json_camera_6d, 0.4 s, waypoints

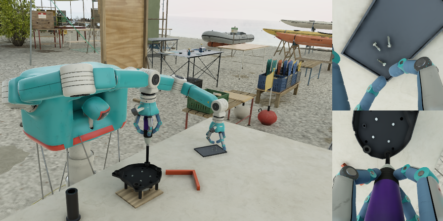R -72 83 1121, -3 95 31, -26 -31 91, 28, tips 0 -22 120, 20 0 119, 0 19 119, -21 0 120. L 266 177 1543, -5 95 31, -94 5 -33, 11, tips 0 12 111, 96 0 109, 0 -12 111, -96 0 108. Base. Camera 675, 5 -95 -32
{"right": {"position": [-0.072, 0.083, 1.121], "rotation": [-0.965, 0.058, -0.257, -0.262, -0.308, 0.915], "gripper": 0.028, "thumb": [0.000, -0.022, 0.120], "index": [0.020, 0.000, 0.119], "middle": [0.000, 0.019, 0.119], "ring": [-0.021, 0.000, 0.120]}, "left": {"position": [0.266, 0.177, 1.543], "rotation": [0.328, 0.312, -0.892, -0.943, 0.054, -0.328], "gripper": 0.011, "thumb": [0.000, 0.012, 0.111], "index": [0.096, 0.000, 0.109], "middle": [0.000, -0.012, 0.111], "ring": [-0.096, 0.000, 0.108]}, "base": [0.000, 0.000, 0.000]}

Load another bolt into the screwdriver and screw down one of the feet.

{"right": {"position": [-0.072, 0.088, 1.122], "rotation": [-0.965, 0.055, -0.258, -0.262, -0.309, 0.914], "gripper": 0.013, "thumb": [0.000, 0.002, 0.106], "index": [-0.013, -0.001, 0.095], "middle": [-0.003, -0.013, 0.096], "ring": [0.014, -0.001, 0.094]}, "left": {"position": [0.266, 0.177, 1.543], "rotation": [0.328, 0.312, -0.892, -0.943, 0.053, -0.328], "gripper": 0.011, "thumb": [0.000, 0.012, 0.111], "index": [0.096, 0.000, 0.109], "middle": [0.000, -0.012, 0.111], "ring": [-0.096, 0.000, 0.108]}, "base": [0.000, 0.000, 0.000]}
